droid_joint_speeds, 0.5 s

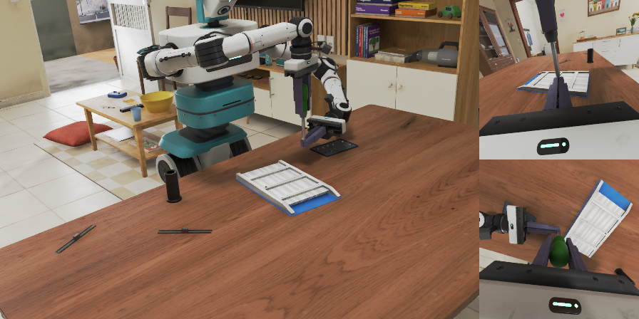R joints 102 0 -87 80 -78 95 -111, 420 69 208, 0 0 -100, 21 -98 0, 35. L joints 24 58 -55 102 156 -39 71, 418 78 86, 21 -97 -10, -98 -21 0, 2. Torso joints 304. Base. Camera 1553 -1097 722, -73 57 -39, 64 77 -7

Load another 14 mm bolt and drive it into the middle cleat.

[-0.01, 0.00, -0.01, 0.00, -0.01, -0.01, 0.00, 1.00, 0.00, 0.00, 0.00, 0.00, 0.00, 0.00, 0.00, 1.00, 0.000, 0.000, 0.000, 0.000]
